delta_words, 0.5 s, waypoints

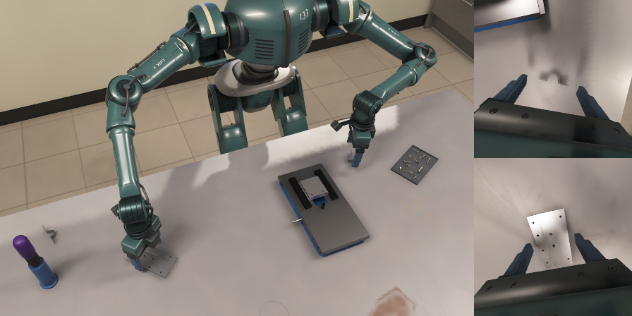R -250 1058 588, 1 100 0, 43 -1 90, 82. L 376 1040 947, -1 100 0, 4 0 100, 98. Base. Camera 1091, 0 75 66, 100 0 0

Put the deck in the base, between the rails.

R down 14 tipaway 0 L right 0 B500500500
